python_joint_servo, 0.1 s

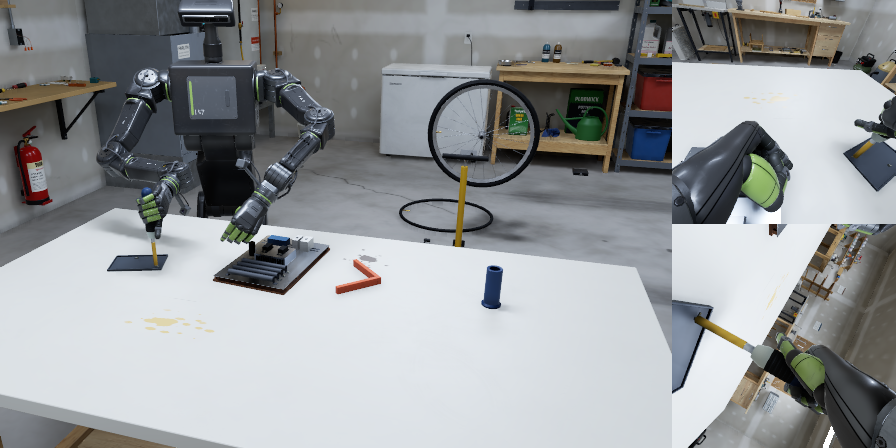R joints 50 16 -68 82 -25 -78 2, 639 -150 912, 52 -82 -26, 84 54 -5, 0, tips 65 96 78, 21 30 70, 5 29 61, -11 28 55, -27 37 70. L joints 74 30 -95 58 119 -31 13, 638 96 857, -17 -62 -77, -98 15 10, 0, tips 21 -44 80, 17 -47 124, 6 -44 74, -10 -40 66, -22 -38 60. Torso joints 425. Base. Camera 2139 340 1476, -93 4 -36, 4 100 0
right.servo_j([0.866, 0.285, -1.191, 1.434, -0.437, -1.360, 0.042])
right.gripper.move(0.000)
right.move_thumb(0.065, 0.096, 0.078)
right.move_index(0.021, 0.030, 0.070)
right.move_middle(0.005, 0.029, 0.061)
right.move_ring(-0.011, 0.028, 0.055)
right.move_little(-0.027, 0.037, 0.070)
left.servo_j([1.296, 0.521, -1.663, 1.005, 2.074, -0.538, 0.225])
left.gripper.move(0.000)
left.move_thumb(0.021, -0.044, 0.080)
left.move_index(0.017, -0.047, 0.124)
left.move_middle(0.006, -0.044, 0.074)
left.move_ring(-0.010, -0.040, 0.066)
left.move_little(-0.022, -0.038, 0.060)
torso.move(0.425)
base.move(0.000, 0.000, 0.000)

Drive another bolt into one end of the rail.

right.servo_j([0.889, 0.366, -1.226, 1.481, -0.376, -1.197, 0.036])
right.move_thumb(0.064, 0.096, 0.080)
right.move_index(0.021, 0.030, 0.067)
right.move_middle(0.005, 0.031, 0.059)
right.move_ring(-0.011, 0.029, 0.053)
right.move_little(-0.027, 0.038, 0.067)
left.servo_j([1.298, 0.521, -1.664, 1.005, 2.073, -0.539, 0.227])
left.move_thumb(0.022, -0.044, 0.080)
left.move_middle(0.006, -0.043, 0.075)
left.move_ring(-0.010, -0.040, 0.065)
torso.move(0.424)
